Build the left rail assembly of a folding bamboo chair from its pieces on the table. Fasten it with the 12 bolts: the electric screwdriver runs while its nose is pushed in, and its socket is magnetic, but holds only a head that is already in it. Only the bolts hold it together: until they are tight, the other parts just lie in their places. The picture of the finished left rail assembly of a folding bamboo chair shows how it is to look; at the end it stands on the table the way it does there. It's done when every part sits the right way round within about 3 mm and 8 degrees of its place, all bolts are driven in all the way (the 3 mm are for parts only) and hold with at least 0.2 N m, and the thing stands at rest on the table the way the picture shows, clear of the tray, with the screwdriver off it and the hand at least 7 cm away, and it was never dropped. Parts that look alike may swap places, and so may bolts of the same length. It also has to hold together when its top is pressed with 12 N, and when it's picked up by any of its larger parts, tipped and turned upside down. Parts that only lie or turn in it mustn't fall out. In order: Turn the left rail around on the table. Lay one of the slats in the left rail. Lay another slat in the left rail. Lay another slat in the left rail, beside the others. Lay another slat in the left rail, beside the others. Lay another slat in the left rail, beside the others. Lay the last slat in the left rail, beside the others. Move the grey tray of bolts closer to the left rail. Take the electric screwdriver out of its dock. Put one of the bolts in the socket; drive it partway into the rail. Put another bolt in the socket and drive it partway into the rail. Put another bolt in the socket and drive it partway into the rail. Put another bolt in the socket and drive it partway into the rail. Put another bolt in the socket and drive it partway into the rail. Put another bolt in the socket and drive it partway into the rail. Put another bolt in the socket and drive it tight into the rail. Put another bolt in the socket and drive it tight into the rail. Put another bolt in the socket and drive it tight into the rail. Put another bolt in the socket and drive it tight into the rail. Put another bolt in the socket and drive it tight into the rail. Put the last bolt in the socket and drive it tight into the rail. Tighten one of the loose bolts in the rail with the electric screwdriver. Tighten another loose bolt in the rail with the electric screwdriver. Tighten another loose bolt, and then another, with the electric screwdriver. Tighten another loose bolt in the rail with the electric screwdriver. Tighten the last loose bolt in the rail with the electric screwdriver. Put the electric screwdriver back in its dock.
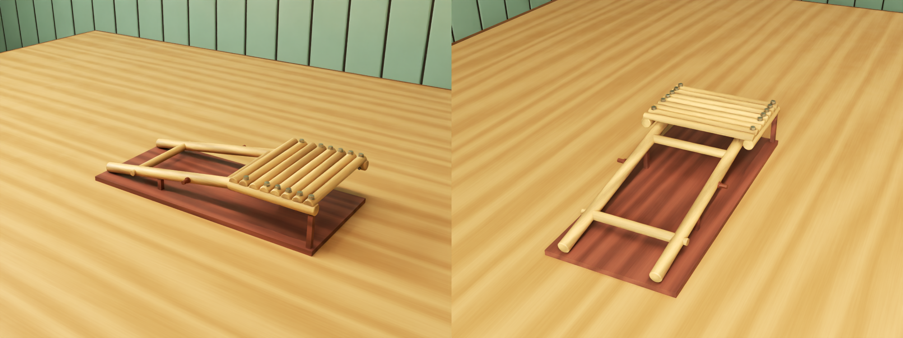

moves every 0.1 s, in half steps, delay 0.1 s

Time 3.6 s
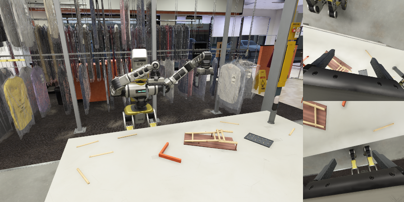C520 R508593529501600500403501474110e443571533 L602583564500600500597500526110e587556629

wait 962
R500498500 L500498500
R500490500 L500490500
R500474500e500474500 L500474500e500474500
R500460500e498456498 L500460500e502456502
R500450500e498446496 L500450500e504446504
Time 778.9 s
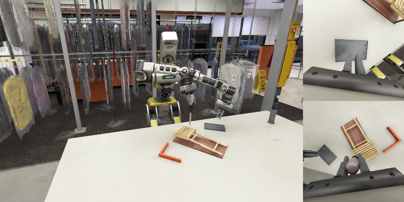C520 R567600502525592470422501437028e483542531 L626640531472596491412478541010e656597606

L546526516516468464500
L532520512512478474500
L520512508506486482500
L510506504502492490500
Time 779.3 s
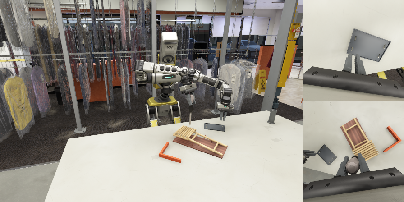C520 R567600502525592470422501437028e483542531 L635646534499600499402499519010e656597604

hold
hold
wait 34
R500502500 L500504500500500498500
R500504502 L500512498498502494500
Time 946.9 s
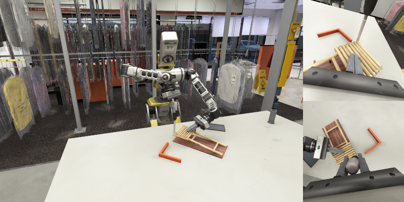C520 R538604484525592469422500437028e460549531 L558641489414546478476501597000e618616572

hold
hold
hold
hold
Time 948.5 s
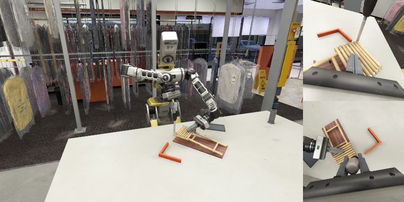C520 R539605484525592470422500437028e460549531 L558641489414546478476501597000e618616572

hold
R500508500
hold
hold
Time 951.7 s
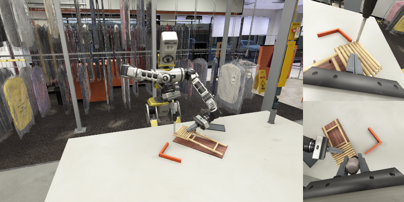C520 R538606484525592470422501437028e460549531 L558641489414546478476501597000e618616572

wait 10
R500508498
R500504498
R500498498
R502492498
R504488496
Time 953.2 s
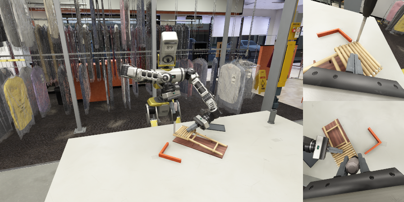C520 R539605484525592470422501437028e460549531 L558641489414546478476501597000e618616572

R510486492e512490500
R516490490
R512500492
R506502494
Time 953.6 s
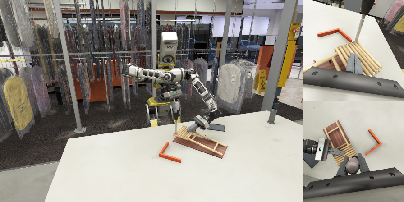C520 R541604482525592470422500437028e463548530 L558641489414546478476501597000e618616572

R500504498
R500506498
hold
R500504498
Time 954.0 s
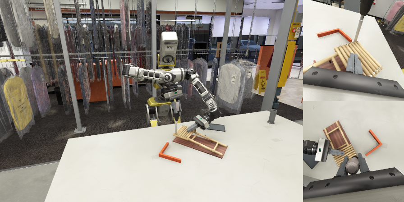C520 R541604482525592470422501437028e463549530 L558641489414546478476501597000e618616572

hold
hold
hold
hold
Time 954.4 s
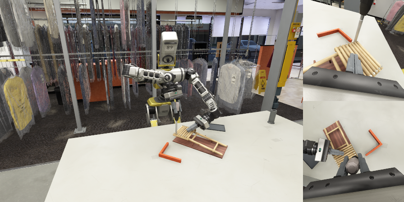C520 R541604482525592470422501437028e463549530 L558641489414546478476501597000e618616572

hold
hold
hold
hold
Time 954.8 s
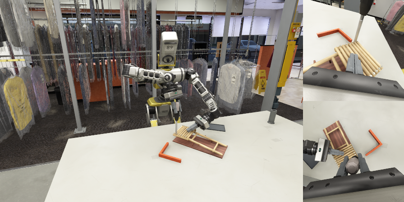C520 R541604482525592470422501437028e463549530 L558641489414546478476501597000e618616572

hold
R500502500
R500504500
R500506500
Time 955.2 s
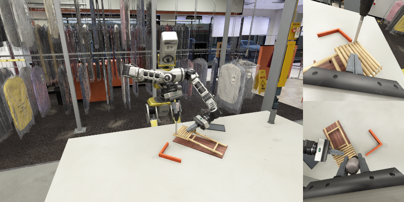C520 R541605482525592470422500437028e463549530 L558641489414546478476501597000e618616572

hold
R500508500
hold
hold
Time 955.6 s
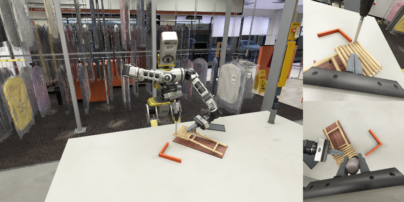C520 R541605482525592469422500437028e463549530 L558641489414546478476501597000e618616572

R500506498
hold
R500508498
hold
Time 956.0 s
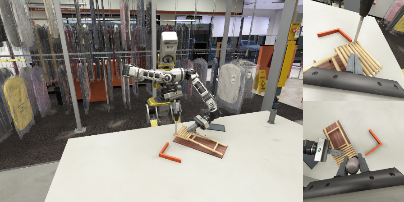C520 R541605482525592470422501437028e463549530 L558641489414546478476501597000e618616572

hold
hold
hold
hold
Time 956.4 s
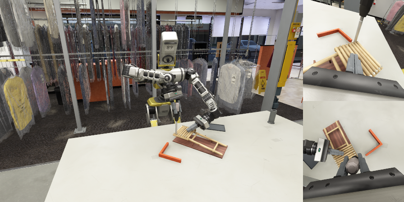C520 R541605482525592470422501437028e463549530 L558641489414546478476501597000e618616572

hold
hold
R502508500
hold
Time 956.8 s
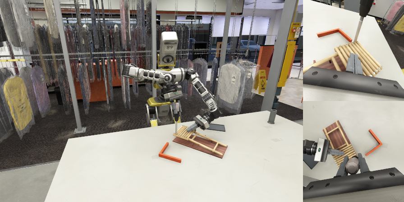C520 R541605482525592470422501437028e463549530 L558641489414546478476501597000e618616572

hold
R500508498
hold
R500510500
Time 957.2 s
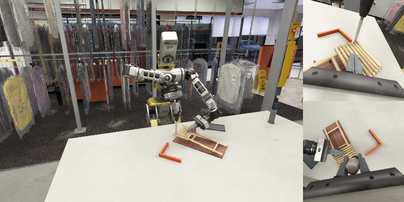C520 R541605482525592470422500437028e463549530 L558641489414546478476501597000e618616572

hold
hold
hold
hold
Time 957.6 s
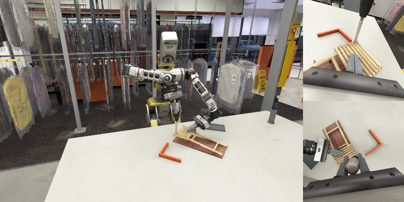C520 R541605482525592469422500437028e463549530 L558641489414546478476501597000e618616572

R500510498
hold
hold
hold
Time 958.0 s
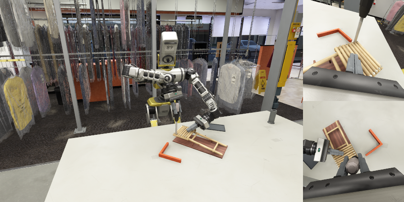C520 R541606482525592470422501437028e463549530 L558641489414546478476501597000e618616572

hold
hold
hold
hold
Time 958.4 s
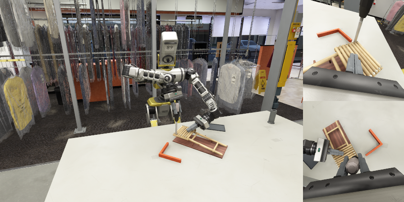C520 R541606482525592470422501437028e463549530 L558641489414546478476501597000e618616572

hold
hold
hold
hold
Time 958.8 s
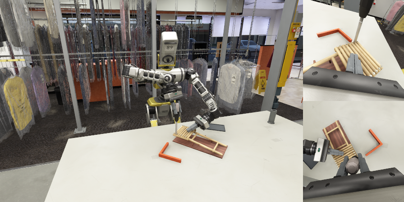C520 R541606482525592470422501437028e463549530 L558641489414546478476501597000e618616572

R500510500
hold
hold
hold
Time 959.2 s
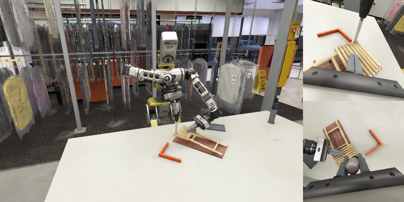C520 R541606482525592470423500436028e463549530 L558641489414546478476501597000e618616572

hold
hold
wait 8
R502506498
R500504498
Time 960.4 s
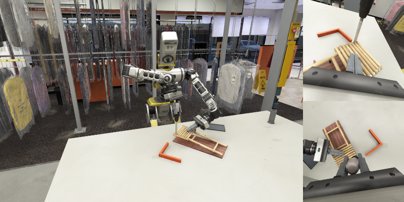C520 R541606482525592469422500437028e463549530 L558641489414546478476501597000e618616572

R500498500
R500490500
R506486496
R512486492
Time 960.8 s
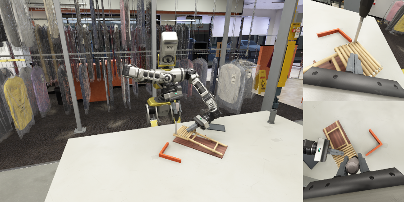C520 R541605482525592470422501437028e463549530 L558641489414546478476501597000e618616572

R516494490
R510502492
R506504494
R502506498
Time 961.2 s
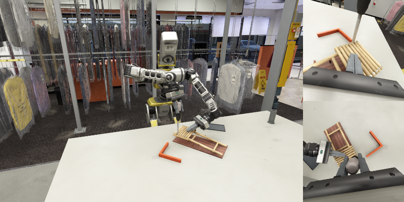C520 R544604480525592470422501437028e466549529 L558641489414546478476501597000e618616572

R500506500
R498506498
R498506498
hold
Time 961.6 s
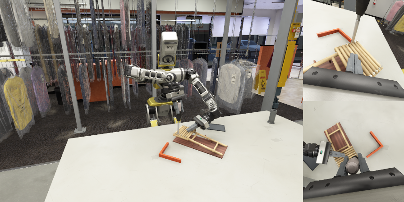C520 R544604480525592470422501437028e466549529 L558641489414546478476501597000e618616572

hold
hold
hold
hold
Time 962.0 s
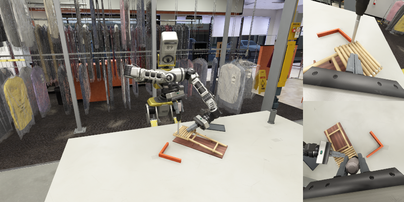C520 R544604480525592470422501437028e466549529 L558641489414546478476501597000e618616572

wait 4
R498504500
hold
hold
R496504500
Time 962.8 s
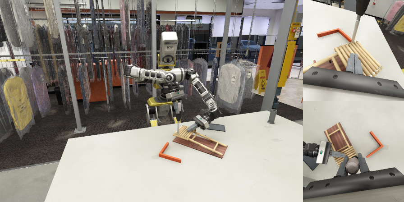C520 R544604480526592469422501437028e466549529 L558641489414546478476501597000e618616572

hold
R500504498
hold
R502504500
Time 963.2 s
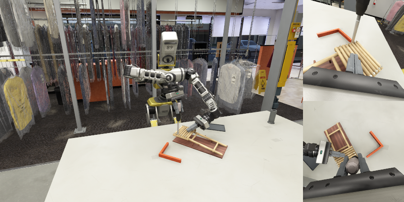C520 R544604480526592470422501437028e465550529 L558641489414546478476501597000e618616572

hold
hold
hold
hold
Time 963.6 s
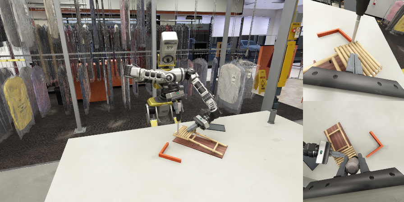C520 R544604480525592469422501437028e466549529 L558641489414546478476501597000e618616572

hold
hold
hold
hold
